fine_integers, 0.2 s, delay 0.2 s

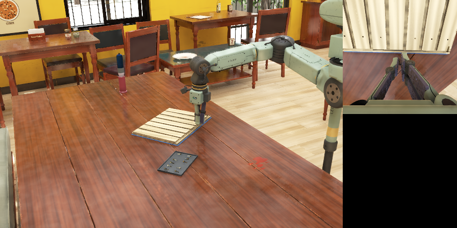R 577 -433 52, 1 -7 -100, -80 -59 3, 6. Base. Camera 1226 836 690, -35 -85 -39, -92 40 -5
57692,-43291,5227,27565,-13887,615,611,0,0,0

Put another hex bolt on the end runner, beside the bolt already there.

51933,-50040,5105,27125,-14065,1005,41,-1,-25,-1
